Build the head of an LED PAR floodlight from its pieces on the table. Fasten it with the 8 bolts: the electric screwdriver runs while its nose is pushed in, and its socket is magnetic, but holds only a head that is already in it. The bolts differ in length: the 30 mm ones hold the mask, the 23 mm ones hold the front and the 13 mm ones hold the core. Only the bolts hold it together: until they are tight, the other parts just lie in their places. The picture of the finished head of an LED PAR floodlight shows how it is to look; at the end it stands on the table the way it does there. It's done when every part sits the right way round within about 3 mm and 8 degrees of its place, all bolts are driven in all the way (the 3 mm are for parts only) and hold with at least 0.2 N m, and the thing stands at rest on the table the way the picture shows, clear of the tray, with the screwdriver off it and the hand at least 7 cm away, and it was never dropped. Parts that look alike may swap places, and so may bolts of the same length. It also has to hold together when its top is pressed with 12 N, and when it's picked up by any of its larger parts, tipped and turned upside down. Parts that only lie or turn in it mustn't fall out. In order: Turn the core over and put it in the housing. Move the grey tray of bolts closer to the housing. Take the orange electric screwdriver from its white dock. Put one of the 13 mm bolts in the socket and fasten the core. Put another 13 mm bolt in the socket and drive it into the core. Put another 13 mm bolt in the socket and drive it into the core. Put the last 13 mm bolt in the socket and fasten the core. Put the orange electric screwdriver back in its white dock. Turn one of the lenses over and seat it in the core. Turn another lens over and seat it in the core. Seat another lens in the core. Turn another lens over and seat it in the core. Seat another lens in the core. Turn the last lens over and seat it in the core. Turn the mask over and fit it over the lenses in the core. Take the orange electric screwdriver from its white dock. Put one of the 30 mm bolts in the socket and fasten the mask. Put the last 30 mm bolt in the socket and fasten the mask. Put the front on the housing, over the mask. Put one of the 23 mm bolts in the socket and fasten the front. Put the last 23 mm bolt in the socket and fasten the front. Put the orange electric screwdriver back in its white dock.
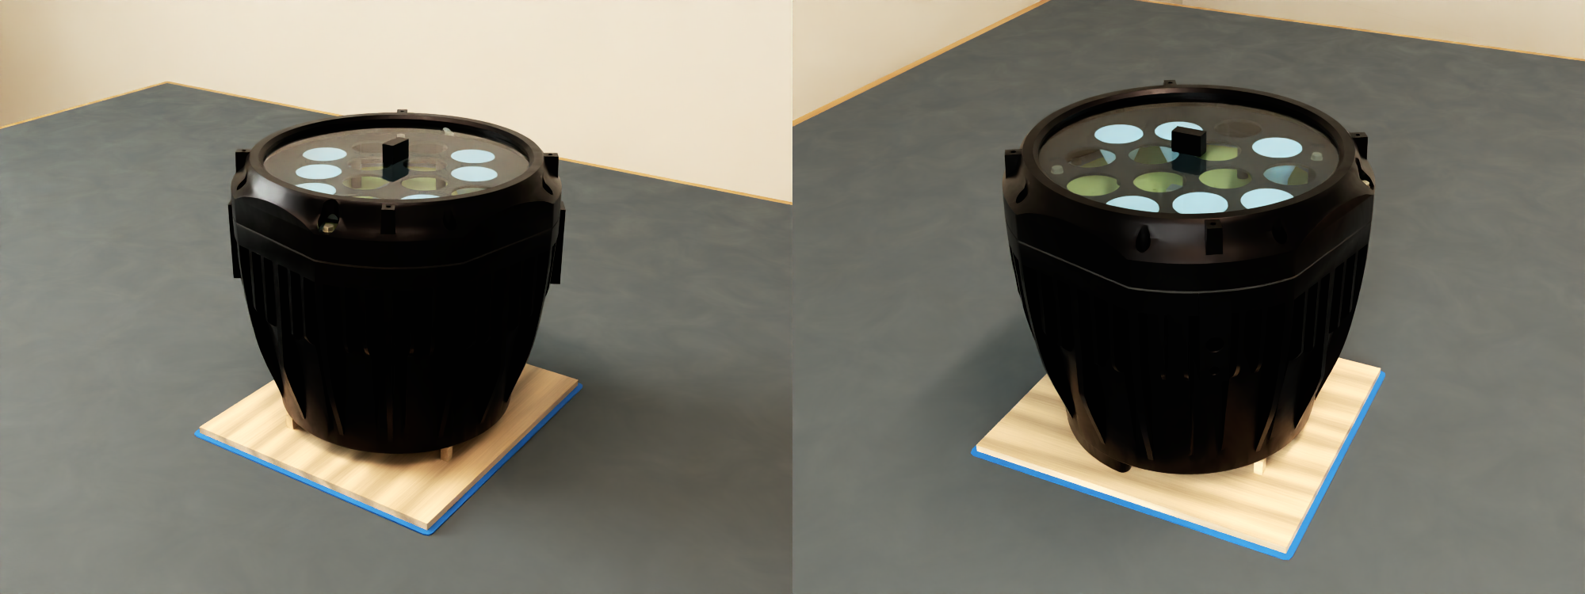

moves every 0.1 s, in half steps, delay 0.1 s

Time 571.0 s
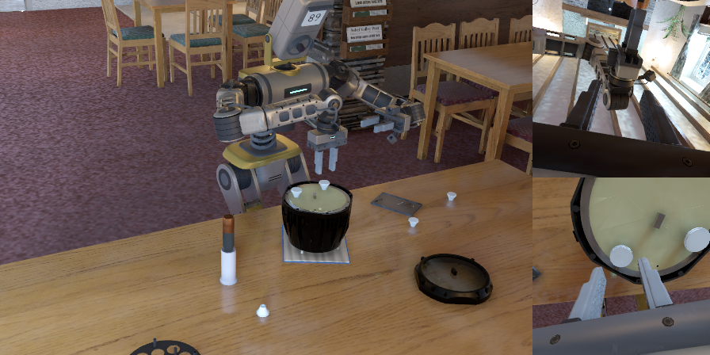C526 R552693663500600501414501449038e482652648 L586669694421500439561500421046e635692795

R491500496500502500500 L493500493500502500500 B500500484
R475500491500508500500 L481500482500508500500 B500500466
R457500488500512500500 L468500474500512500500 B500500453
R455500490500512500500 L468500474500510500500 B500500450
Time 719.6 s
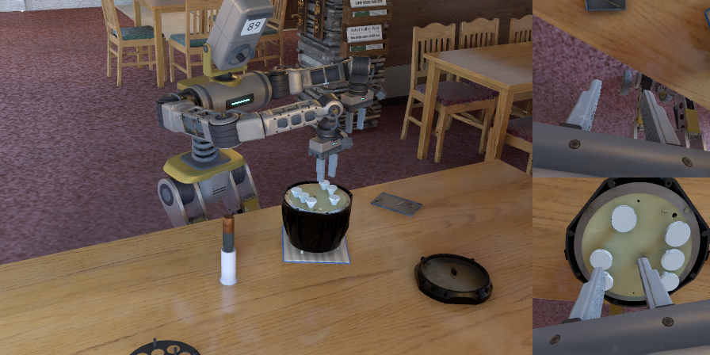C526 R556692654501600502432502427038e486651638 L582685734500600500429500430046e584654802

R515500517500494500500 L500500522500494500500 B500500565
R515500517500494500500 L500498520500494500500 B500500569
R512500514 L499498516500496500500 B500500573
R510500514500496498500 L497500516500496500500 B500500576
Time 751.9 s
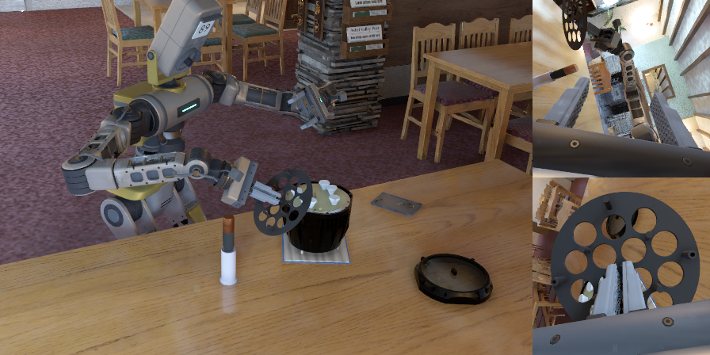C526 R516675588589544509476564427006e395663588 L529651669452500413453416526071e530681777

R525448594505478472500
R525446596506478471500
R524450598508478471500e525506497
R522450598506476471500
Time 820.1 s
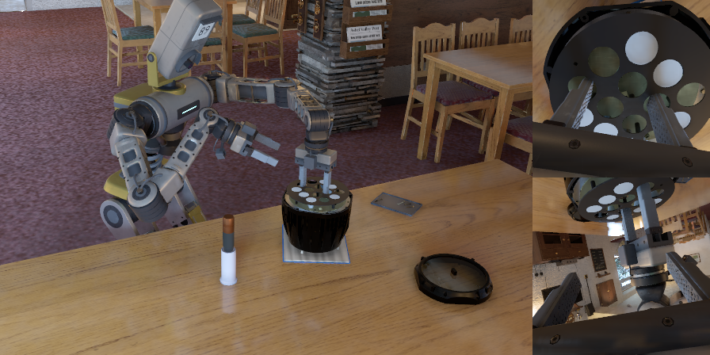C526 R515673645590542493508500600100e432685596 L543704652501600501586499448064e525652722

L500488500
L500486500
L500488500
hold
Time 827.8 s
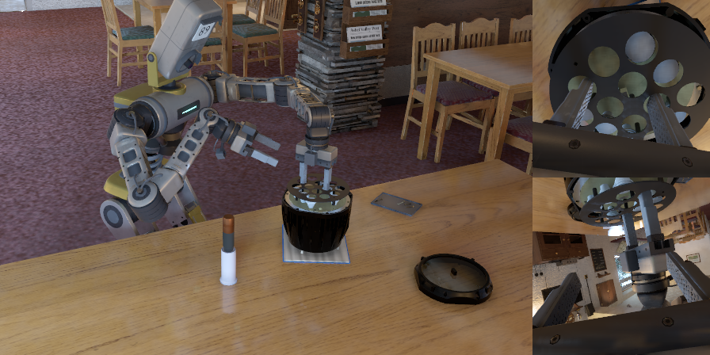C526 R516673645590542493508500600100e432685596 L543701652501600501586499448064e525651721

L500508500
hold
hold
hold
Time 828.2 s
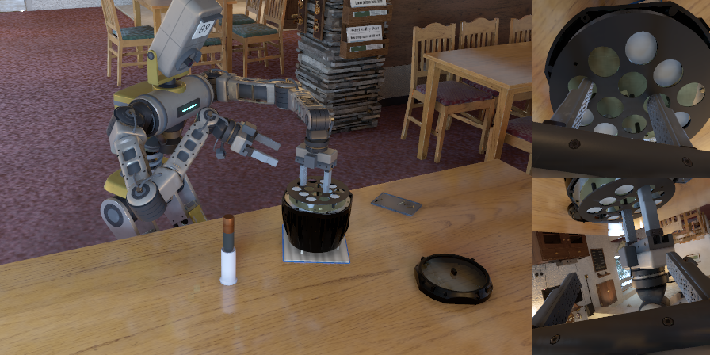C526 R516673645590542493508500600100e431684596 L543703652501600501586499448064e525654722

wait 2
L500502500
L500506500e500512500
L500508500
hold
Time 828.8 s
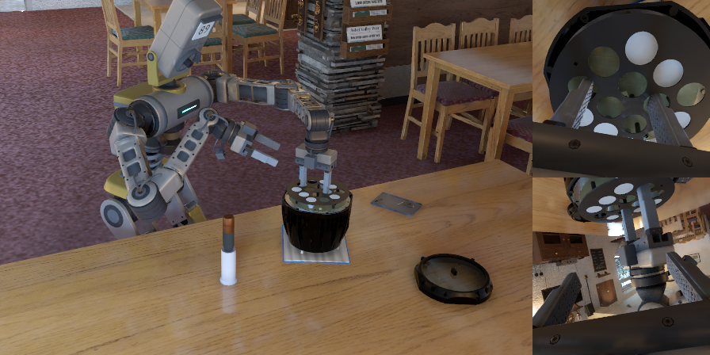C526 R516673645590542493508500600100e432685596 L543704652501600501586500448064e525655721

hold
hold
L500504500
hold
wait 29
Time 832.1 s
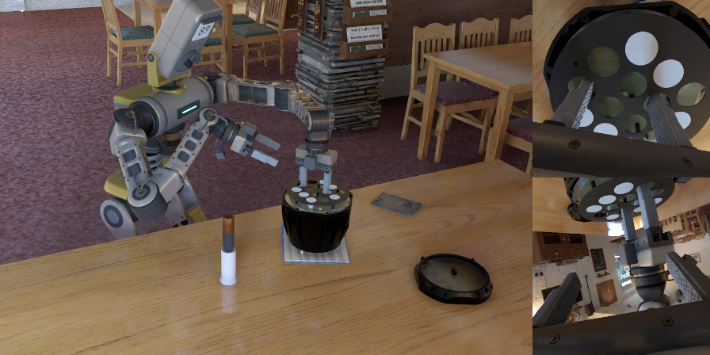C526 R515673645590542493508500600100e432685596 L543704652501600501586500448064e525655721

hold
hold
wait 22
Le502510500
Re498502502 L500504500500502500500
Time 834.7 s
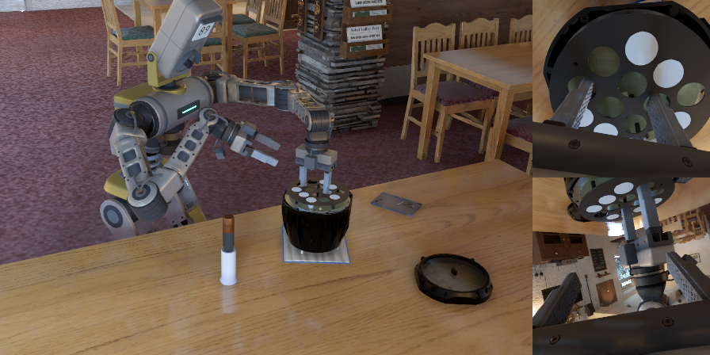C526 R516673645590542493508500600100e432685596 L543704652501600501586500448064e525655721

hold
hold
hold
hold
hold
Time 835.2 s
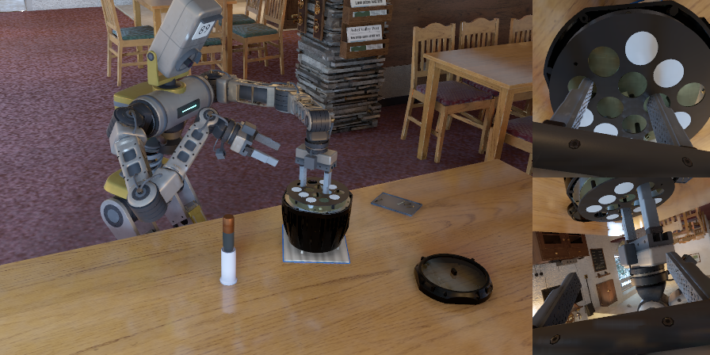C526 R515673645590542493508500600100e432685596 L543704652501600501585500448064e525657721

L500504500500500500514
hold
L500502500500500500487
hold
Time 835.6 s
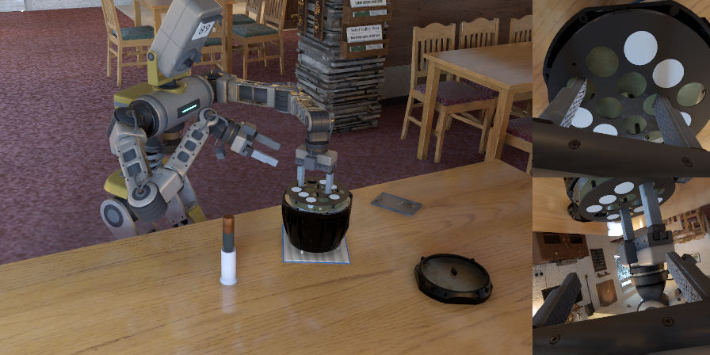C526 R516673645590542493508500600100e432685596 L543704652501600501585500448077e525657721

hold
L500500500500500500497
hold
hold
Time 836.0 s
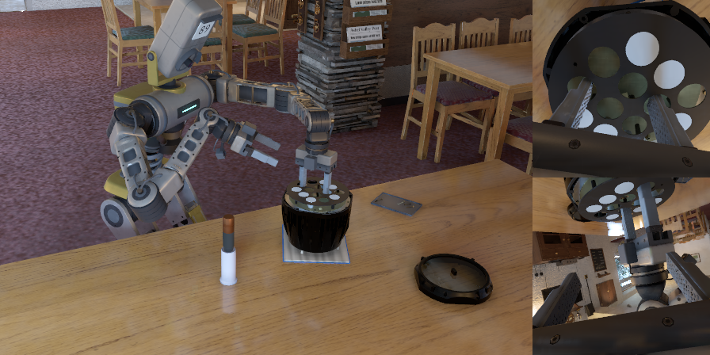C526 R516673645590542493508500600100e432685596 L543704652501600501585500448064e525657721

L500500500500500500496
L500500500500500500490
hold
L500500500500500500514
L500500500500500500505
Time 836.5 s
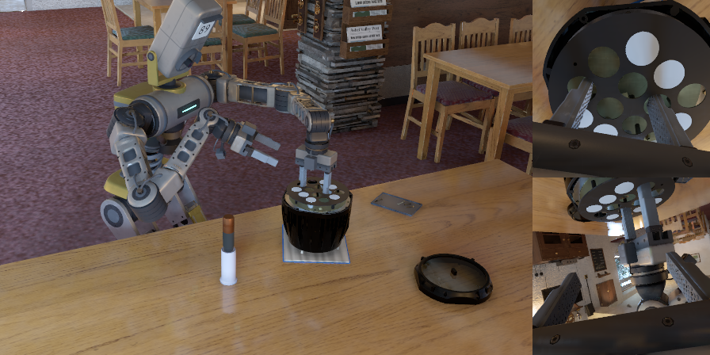C526 R516673645590542493508500600100e432685596 L543704652501600501585500448064e525657721

hold
hold
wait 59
L500498500
L500492500
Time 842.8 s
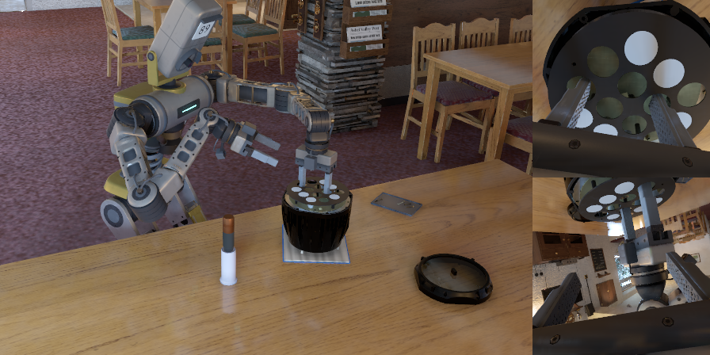C526 R516673645590542493508500600100e432685596 L543704652501600501585500448069e525657721

L500484500
L498468500
L498452498
L500450498
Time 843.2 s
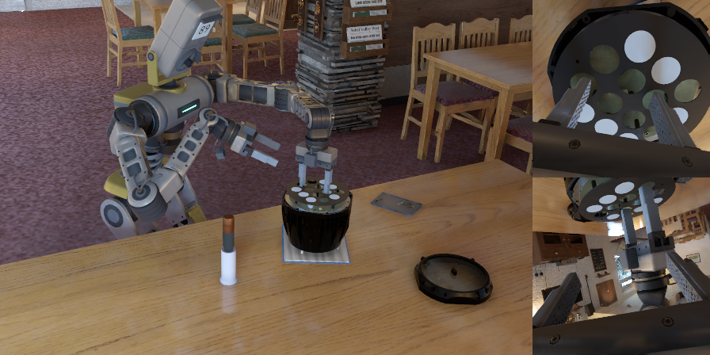C526 R516673645590542493508500600100e432685596 L543701652501600501585500448069e525655721

L500460500
L500476502
hold
L502500500
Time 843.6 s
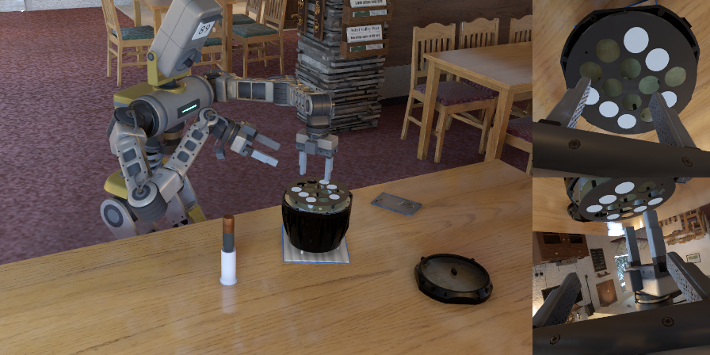C526 R516673645590542493508500600100e432685596 L543692652501600501585500447069e524651720

hold
hold
hold
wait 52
R497502495504504501500
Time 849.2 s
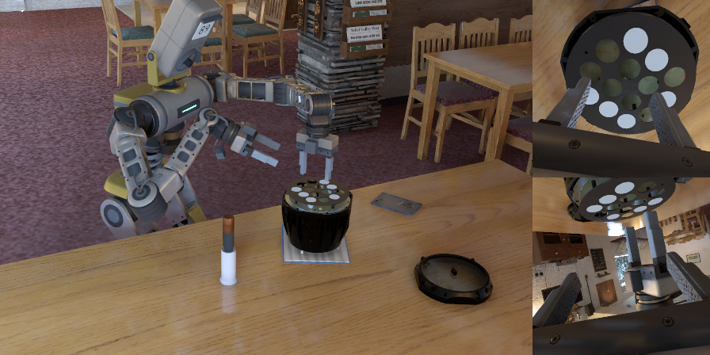C526 R516673645590542493508500600100e432685596 L543692652501600501585500448069e524651720

R496504491506510501500
R491504484512520502500
R488506477518528503497
R484508468524536504507
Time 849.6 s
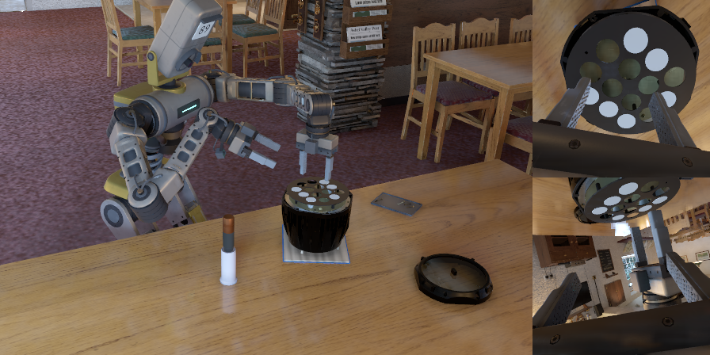C526 R514673643589544488515495599100e432686597 L543692652501600501585500448069e524651720

R481510462529544506495
R478510457531550506500
R476512457533552506490e521496506
R473514458533552506500e511474494
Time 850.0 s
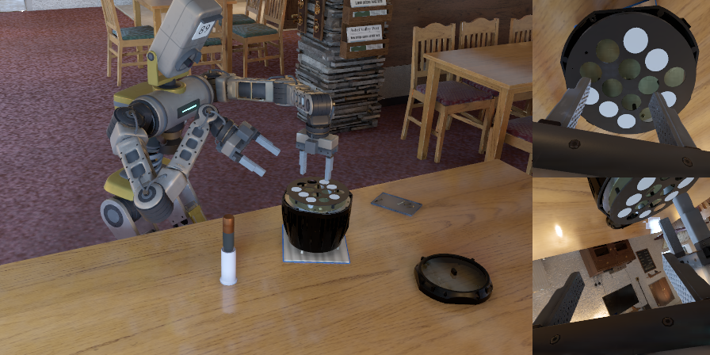C526 R510675635581551471545477586092e436687599 L543692652501600501585500448069e524651720

R473514458533552508493e503456484
R471514458533552508500e497450483
R471514460533552506494e491448482 L500500500
R471514462533552506500e484440479
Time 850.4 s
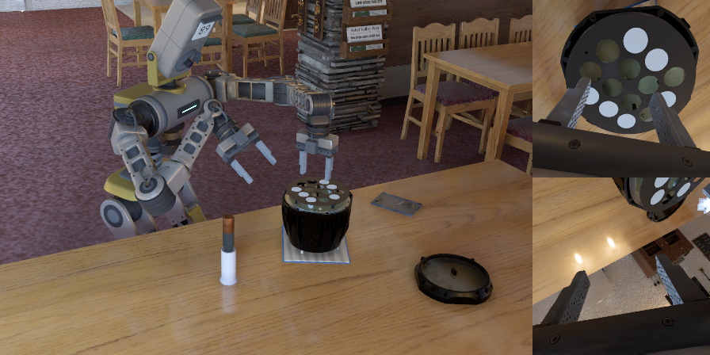C526 R504679625561566456578460549072e436677595 L543692652501600501585500448069e524651720

R471512462533552506494e479440480
R472512462533552506500e478450486 Le502494502
R474512465535552507496e479462490
R474512467535552507500e479470490
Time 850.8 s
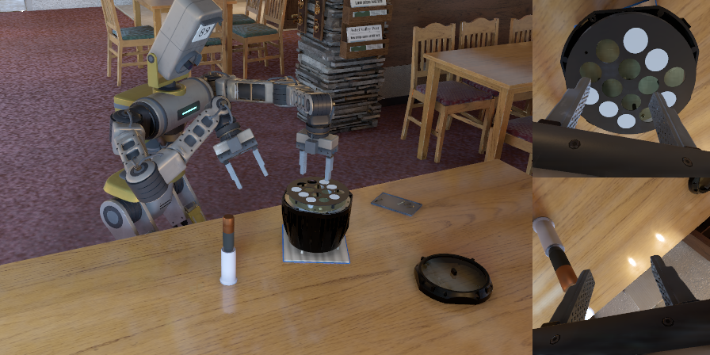C526 R498681618543578454590457511066e433668592 L543692652501600501585500448069e523651720

R474514467533552508500e477474492 Le502500502
R472508466533552506500e469466490
R471510468533552506500e461460489
R471514468533552506500e461464491 Le502504502
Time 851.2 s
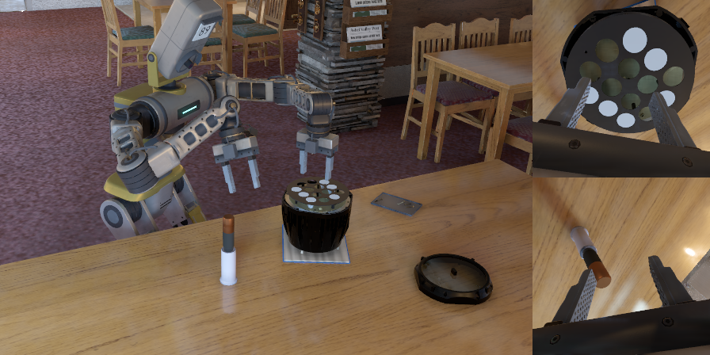C526 R493683610522590463587465465062e427661590 L543691652501600501585500448069e524650720

R475514469533550506500e463466493
R475512471533550506500e464470497
R477510473531548506500e468478498
R480516476526542505500
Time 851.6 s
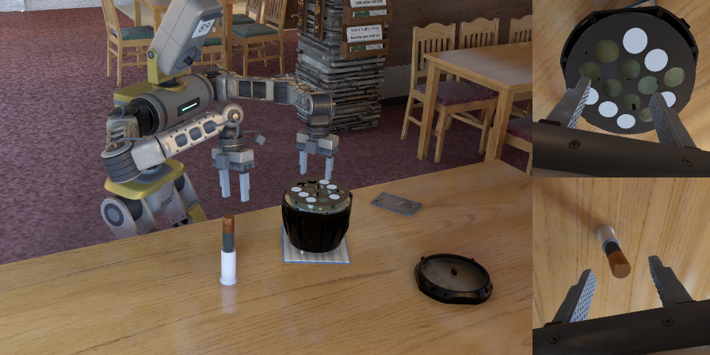C526 R486687603505599485564485424062e417653588 L543692652501600501585500448069e524651720

R485520481522534504500
R490524486516524503500
R496520491510516502500
R497516495
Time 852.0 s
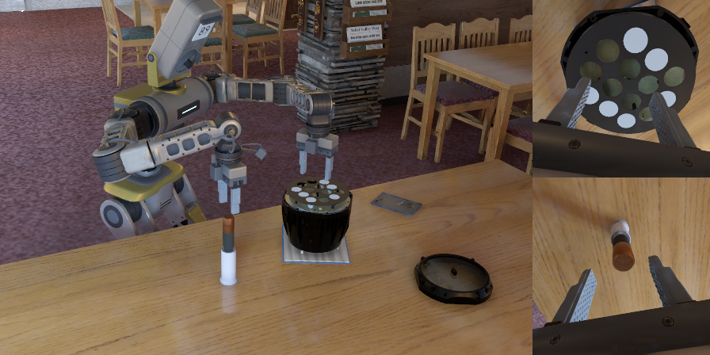C526 R483690599501600498546498411062e414654588 L543692652501600501585500448069e523651720

R498512500
R500506500500500500500
hold
hold
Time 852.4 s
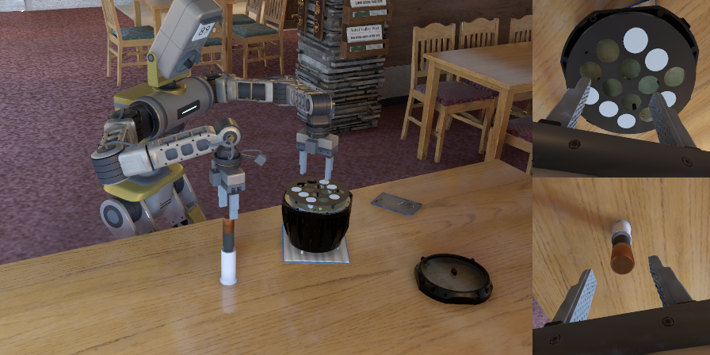C526 R483693599500600500543500410062e414656588 L543692652501600501585500448069e523651720

hold
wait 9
R500502500500500500495
R500508500
R500518500500500500493
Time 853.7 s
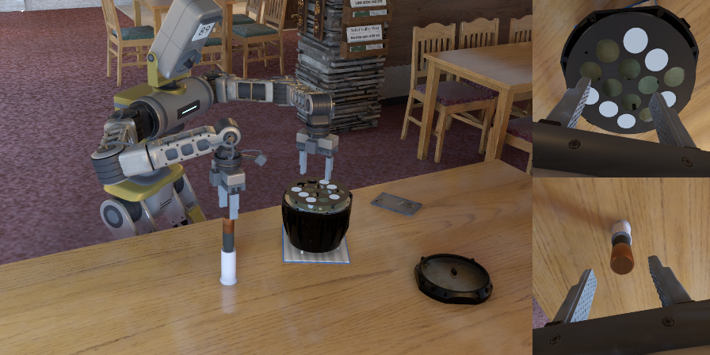C526 R483693599500600500543500410057e414656588 L543692652501600501585500448069e523651720

R502534500
R502546500
R500550498
R500552500
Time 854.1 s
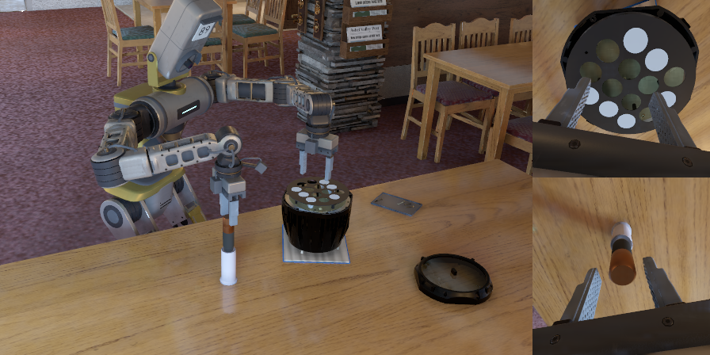C526 R484701599500600500543500410050e413659588 L543692652501600501585500448069e523651720

R500552500e494510499
R498548498
R498540498
R498530500
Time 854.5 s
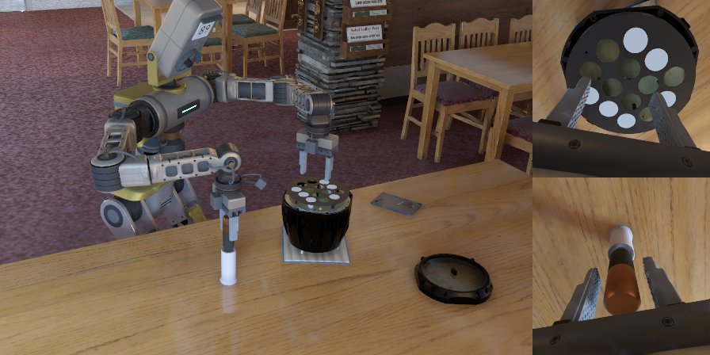C526 R483711598500600500543500410050e412661587 L543692652501600501585500448069e524651720

R500516498
hold
hold
hold
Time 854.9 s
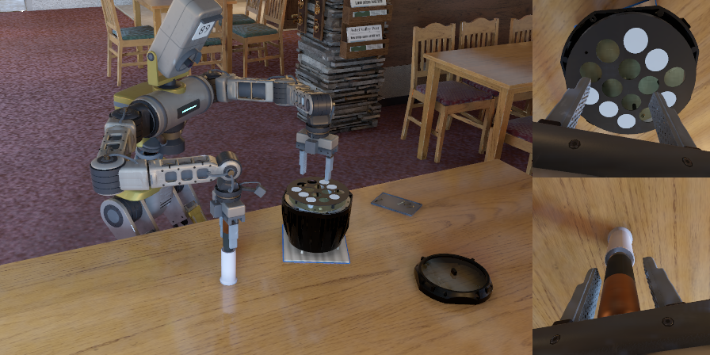C526 R483715598500600500543500410050e412662588 L543692652501600501585500448069e524651720

hold
R500500502500500500460
R500500502500500500460
R500500500500500500462
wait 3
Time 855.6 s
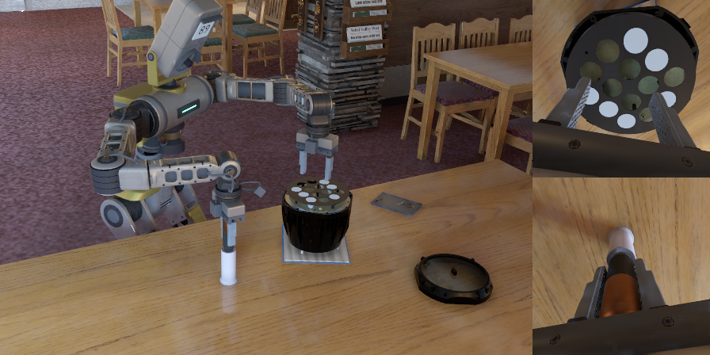C526 R483715599500600500543500410031e412662588 L543692652501600501585500448069e524651720

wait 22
R500496498 L499500504
R500492498 L498500512
R502486498 L497502526
R502478500 L497502540
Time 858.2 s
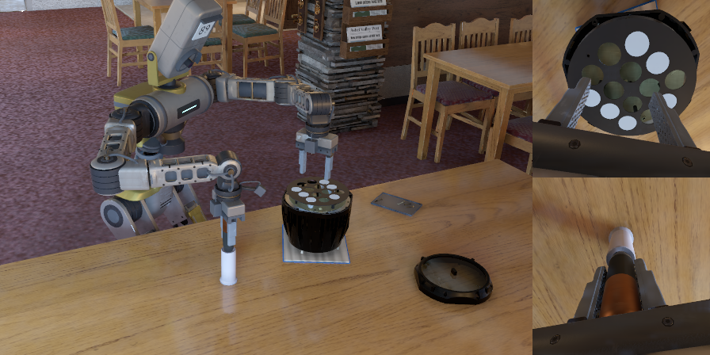C526 R483714598500600500543500410031e412662587 L543692655501600501585500447069e526651723

R500468502 L496502554
R499460504 L494500566e529502571
R500450502 L493498568
R500440500 L492498562
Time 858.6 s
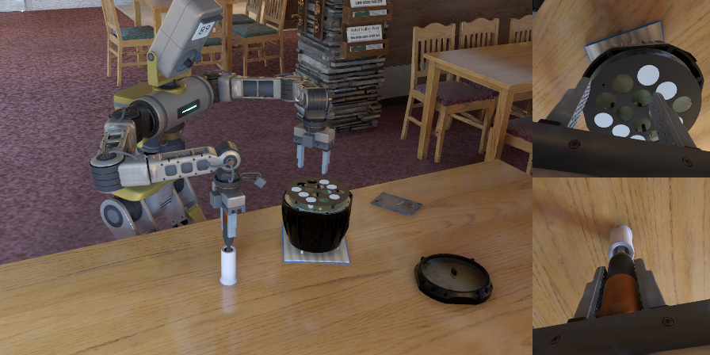C526 R483706599500600500543500410031e412660588 L542692668501600501585499448069e532652738

R500430500 L493500546
R500424500 L496500530
R498422500e509468504 L499500518
R500420502
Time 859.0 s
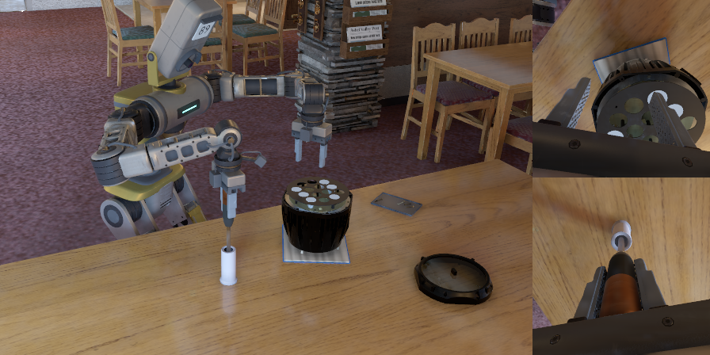C526 R483692599500600500543500410031e414656588 L541692675501600501585500448069e534653744

R500418502e513462505
R502418498e511452508
R502424498e508444512
R500434500e504448513
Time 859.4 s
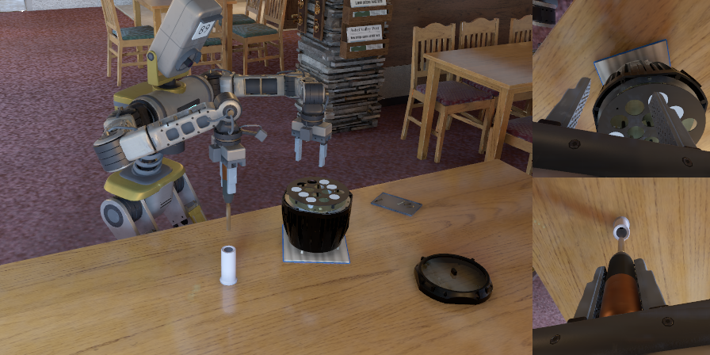C526 R483673599500600500543500410031e417645590 L541692676501600501585500448069e534653745

R500446502e502456513
R500464500
R500478500e501482504
hold
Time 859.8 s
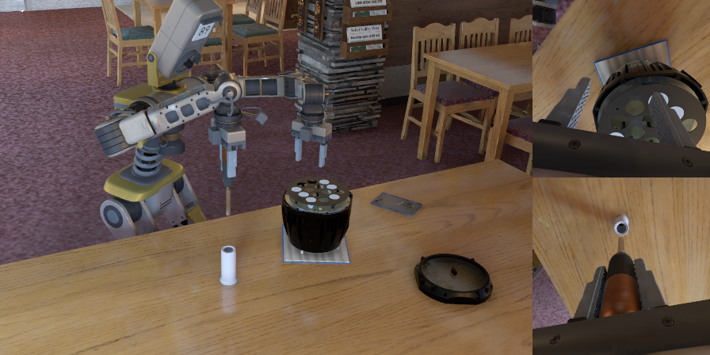C526 R483665599500600500543500410031e417639591 L541692676501600501585500448069e534653745

hold
hold
hold
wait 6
B498500500
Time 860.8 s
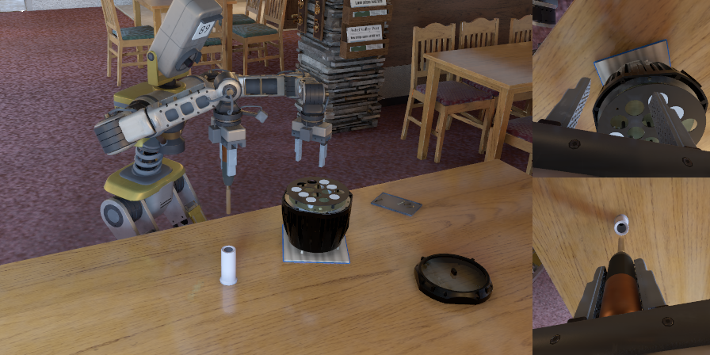C526 R483664599500600500543500410031e417637592 L541692676501600501585500448069e534653745

B491500500
B484500500
B484500500
B492500501
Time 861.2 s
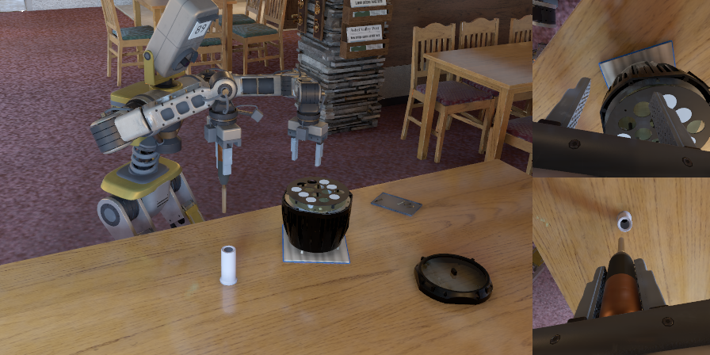C526 R479664601500600500543500410031e414637593 L537692678501600501585500448069e531653747

R508500501500498500500 L503502505 B499500507
R519500506500496500500 L508502514500496500500 B502500517
R526498515500494500500 L509500526500492500500 B501500528
R531496520500492500500 L510498534500492500500 B500500537
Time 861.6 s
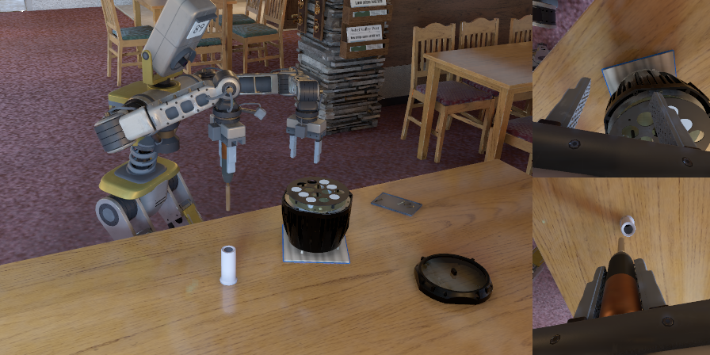C526 R487664606500600500549500413031e421637595 L539692687501600501589500454069e528653756

R532498522500492502500 L509500536500492502500 B500500545
R530500522500492500500 L507500536500492500500 B500500553
R528500524500492500500 L506502536500492500500 B500500561
R524498523500492500500 L500500533500494500500 B500500567
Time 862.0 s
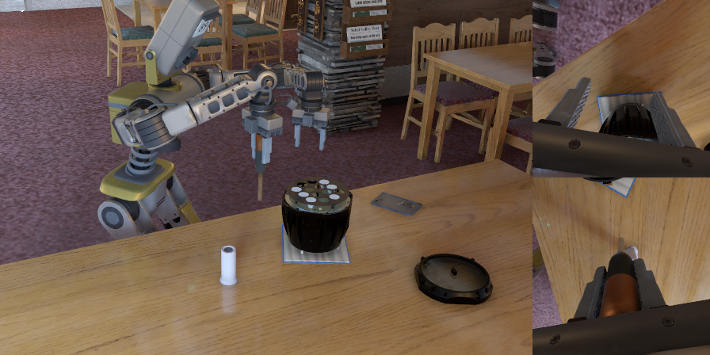C526 R510664623500600500567501426031e447636600 L543692714501600501597500474069e520654780

R520496522498494500500 L499500528500494500500 B500500572
R517498519500494498500 L500500524500494500500 B500500576
R513498517500496498500 L498500520500496500500 B500500579
R508498514500498500500 L497500514500496500500 B500500580
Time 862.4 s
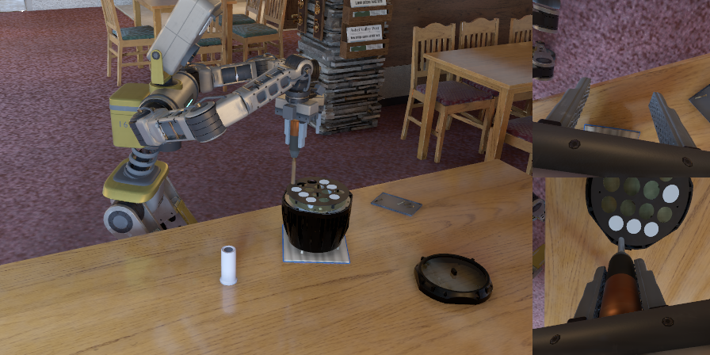C526 R530664648500600500583500444031e469635609 L541692743501600501600499497069e507654800

R504498509500498500500 L498500510 B500500580
B500500580
B500500577
R497498493 L501498494 B500500573
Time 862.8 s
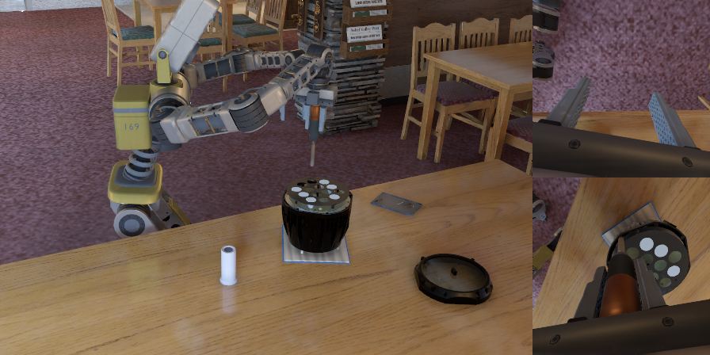C526 R544664678500600500594500466031e495635627 L531692774500600501597499523069e484655821

R496498487500502500500 L504498489500502502500 B500500569
R495498483500504500500 L507500485500504502500 B500500563
R496498479500506500500e489496482 L511500484500506500500 B500500556
R495498473500506500500 L514500480502506500500 B500500548
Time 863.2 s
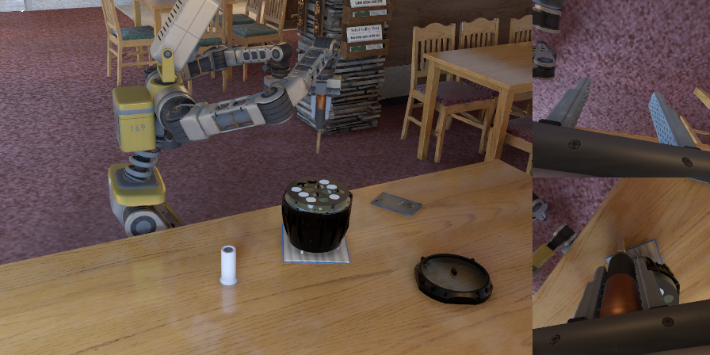C526 R550664704500600500599500485031e515635646 L518692794499600500591500541069e459655832

R496498469500506500500 L517500475502506500500 B500500539
R496500465500508500500 L519500473500508500500 B500500530
R497498463500508500500 L522500472500508500500 B500500520
R495498460500508500500 L524500472500508500500e522490478 B500500510
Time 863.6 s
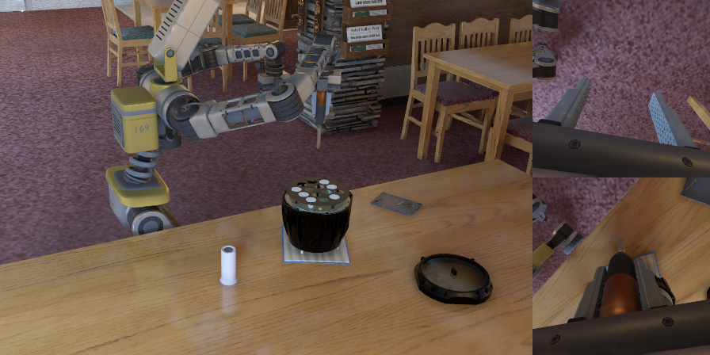C526 R550664709500600500599500490031e519636649 L515692799499600501589500545069e454654832

R495498460500508500500 L522500470500508498500
R496500465500508500500 L519498475500508498500
R498498477 L514498482500506500500
R498498489500502500500 L508500491
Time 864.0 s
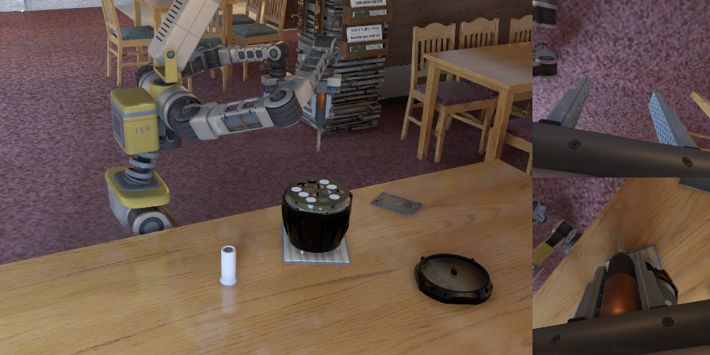C526 R550664702500600500599500485031e518638644 L519692793499600501591500540069e457653827

hold
R500498498
R500498498
hold
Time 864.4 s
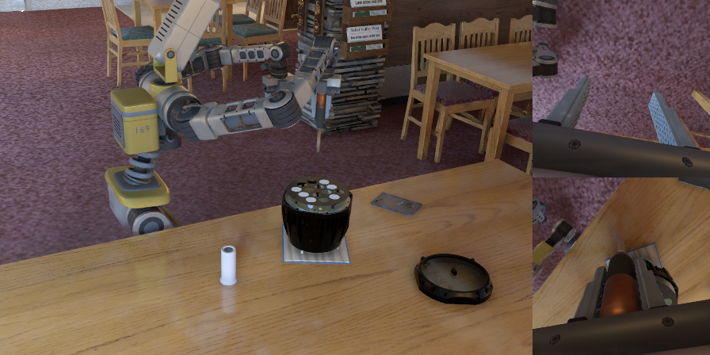C526 R550664702500600500599500485031e518638643 L519692793499600501591500540069e458653827

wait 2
B501500500
B508500499
B520500498
R502500498 L504502499 B533500498
